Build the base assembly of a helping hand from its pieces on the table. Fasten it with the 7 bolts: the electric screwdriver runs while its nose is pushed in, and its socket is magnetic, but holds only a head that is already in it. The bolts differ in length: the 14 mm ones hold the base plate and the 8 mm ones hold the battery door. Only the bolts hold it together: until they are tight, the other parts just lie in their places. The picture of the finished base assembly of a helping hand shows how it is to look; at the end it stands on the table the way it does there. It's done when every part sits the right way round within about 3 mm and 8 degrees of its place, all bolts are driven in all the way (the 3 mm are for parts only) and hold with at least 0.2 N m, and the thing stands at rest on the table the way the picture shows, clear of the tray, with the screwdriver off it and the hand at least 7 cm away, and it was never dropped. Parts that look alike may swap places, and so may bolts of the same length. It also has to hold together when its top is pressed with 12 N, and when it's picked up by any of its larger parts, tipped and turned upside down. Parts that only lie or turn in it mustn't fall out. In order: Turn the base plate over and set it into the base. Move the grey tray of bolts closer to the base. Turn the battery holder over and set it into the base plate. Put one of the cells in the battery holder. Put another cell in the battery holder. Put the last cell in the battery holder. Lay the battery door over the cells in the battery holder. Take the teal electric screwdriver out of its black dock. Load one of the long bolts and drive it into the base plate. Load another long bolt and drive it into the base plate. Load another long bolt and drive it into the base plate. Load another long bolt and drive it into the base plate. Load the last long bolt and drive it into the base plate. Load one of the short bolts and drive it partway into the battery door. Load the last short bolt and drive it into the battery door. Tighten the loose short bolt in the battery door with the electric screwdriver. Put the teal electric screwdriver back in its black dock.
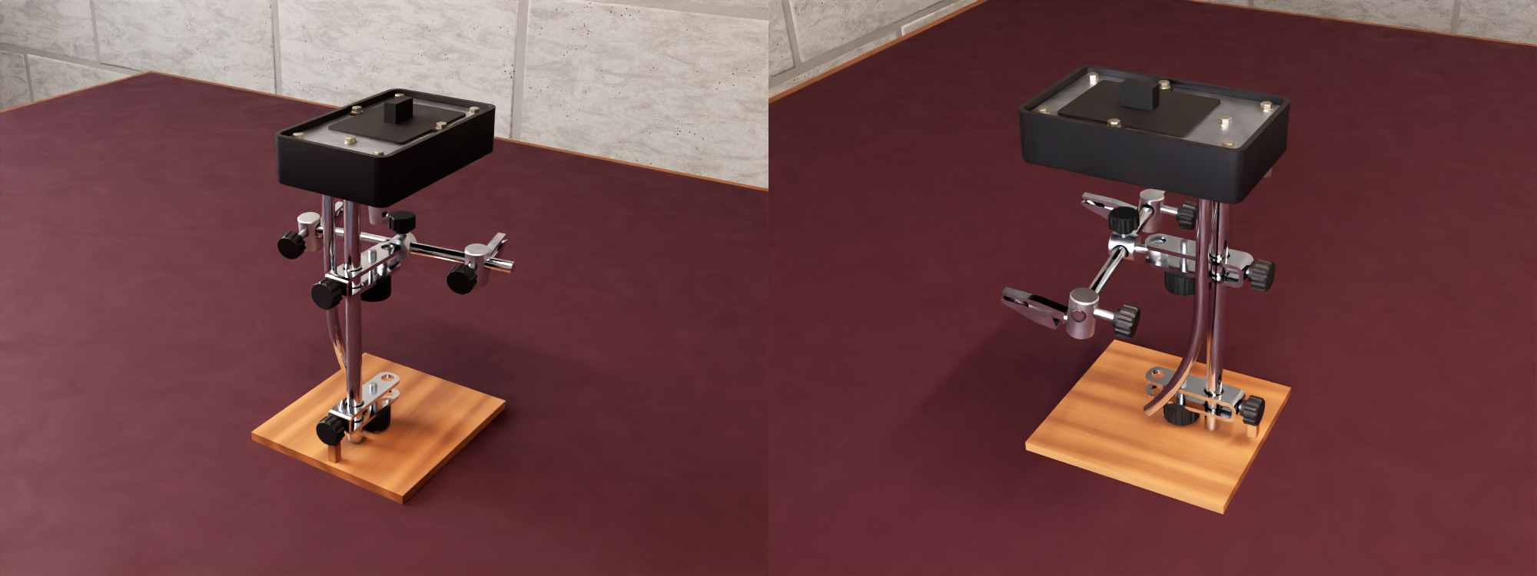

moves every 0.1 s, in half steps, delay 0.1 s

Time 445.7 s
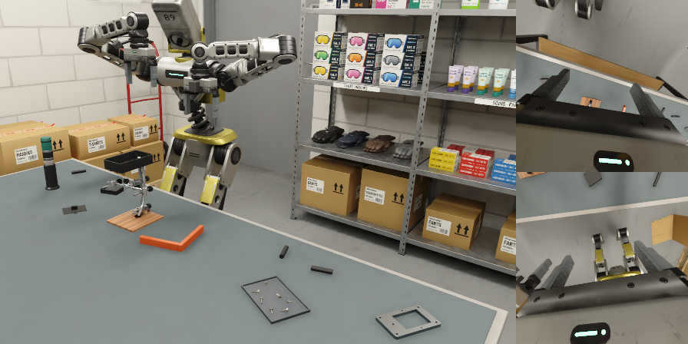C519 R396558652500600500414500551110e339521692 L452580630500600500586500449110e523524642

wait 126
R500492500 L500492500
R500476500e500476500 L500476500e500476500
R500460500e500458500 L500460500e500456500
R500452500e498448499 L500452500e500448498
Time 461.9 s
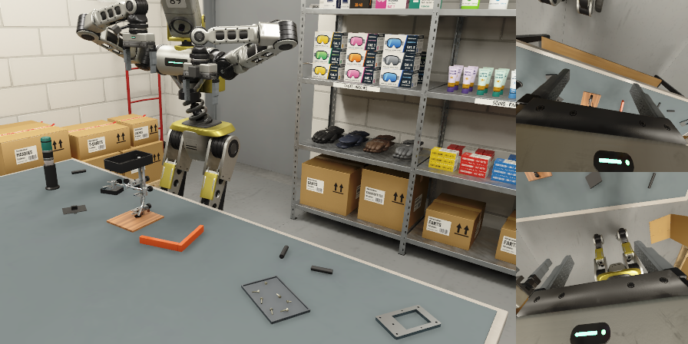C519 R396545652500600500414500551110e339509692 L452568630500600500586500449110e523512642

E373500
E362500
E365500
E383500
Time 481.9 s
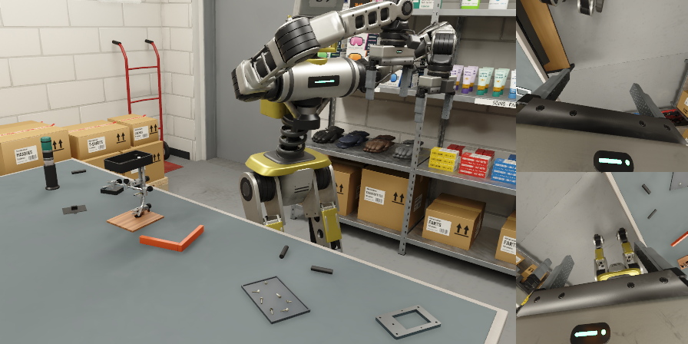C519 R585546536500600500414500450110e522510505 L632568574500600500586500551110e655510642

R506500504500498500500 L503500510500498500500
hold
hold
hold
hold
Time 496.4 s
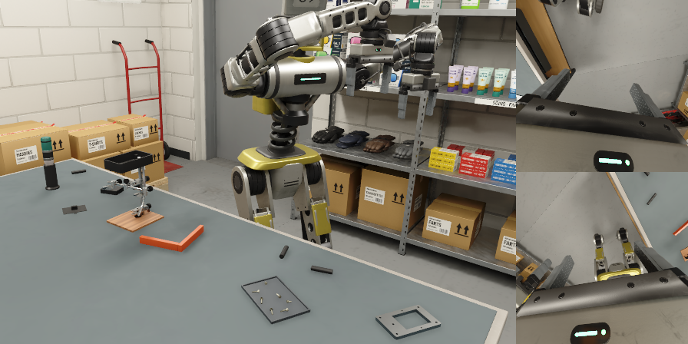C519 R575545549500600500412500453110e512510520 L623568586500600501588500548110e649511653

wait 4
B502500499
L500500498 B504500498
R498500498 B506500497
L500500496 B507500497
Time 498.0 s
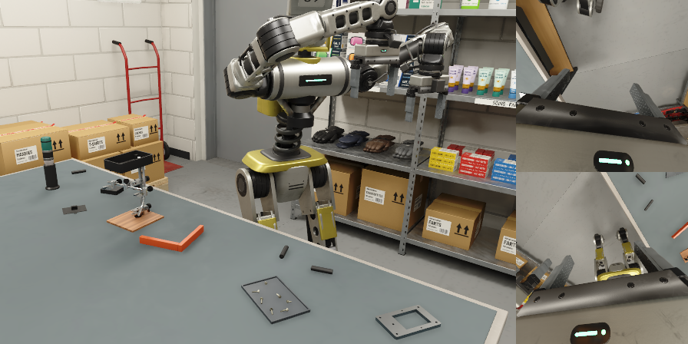C519 R577545539500600500410500456110e512510513 L626568574500600501590500544110e654511641

L500500502 B506500497
R500500502 B504500498
R502500502 L500500502 B503500499
R502500502500498500500 L502500504500498500500
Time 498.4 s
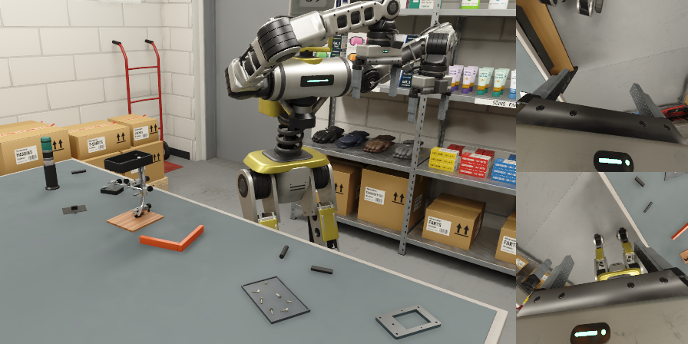C519 R577546537500600500410500457110e512510511 L627568571500600501590500544110e655511638

R502500502
L500500502
L500500502
hold
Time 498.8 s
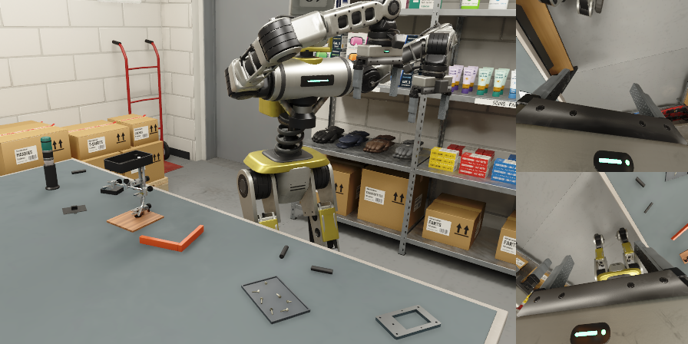C519 R578545537500600500410500456110e513510511 L627568572500600501590500544110e655511638

hold
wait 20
B496500500
B485500500
B472500500
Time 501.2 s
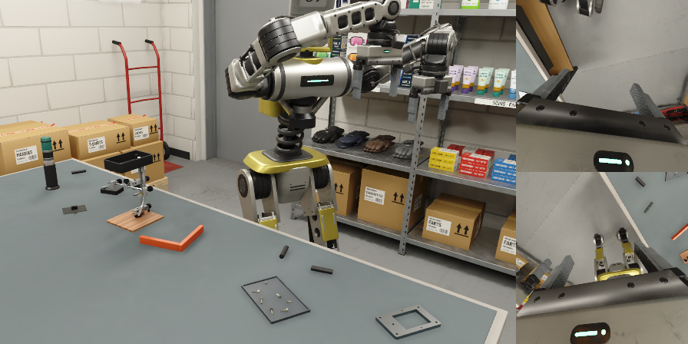C519 R577546537500600500410500456110e513510511 L627568573500600501590500544110e655511638

B466500500
B471500500
B486500500
hold
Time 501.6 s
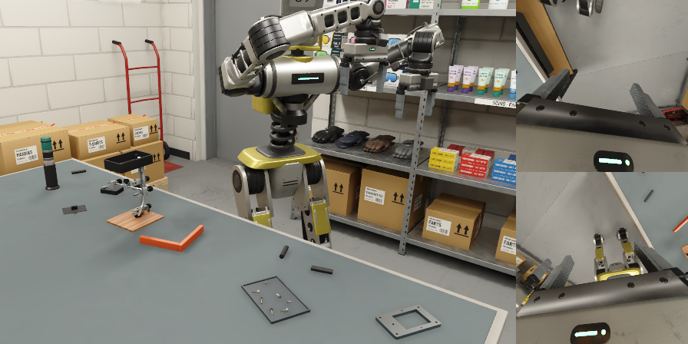C519 R571545550500600500410500456110e507510522 L621568585500600500590500544110e650511649

hold
hold
hold
hold
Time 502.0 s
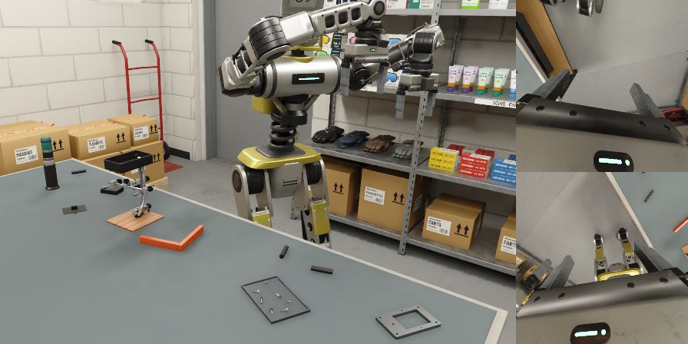C519 R572546549500600500410500456110e507510523 L621568584500600501590500544110e650511650

hold
hold
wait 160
E503512
E511538
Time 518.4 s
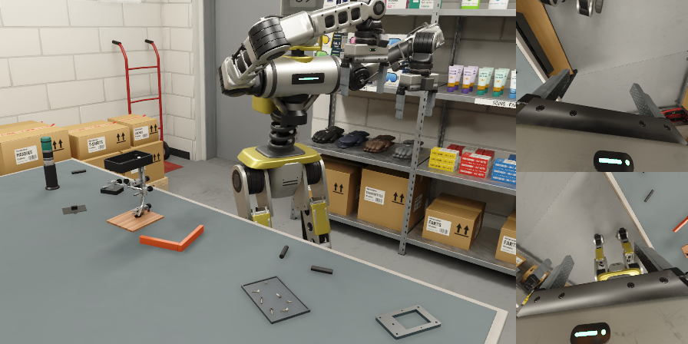C519 R572546549500600500410500456110e507510523 L621568584500600501590500544110e650511650

E520569
E527590
E527591
E521569
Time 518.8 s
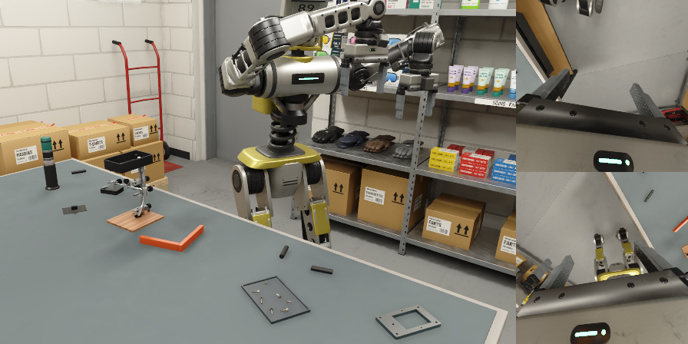C519 R572546549500600500410500456110e507510523 L621568584500600501590500544110e650511650

hold
hold
hold
hold
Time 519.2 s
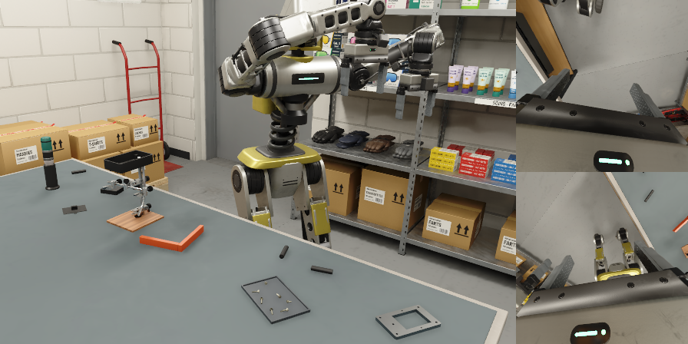C519 R572546549500600500410500456110e507510523 L621568584500600501590500544110e650511650

hold
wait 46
R502500500 L500500502 B500500505
R508500505500498500500 L503500508500498500500 B500500515
R517500512500494500500 L510500521500494500500 B500500529
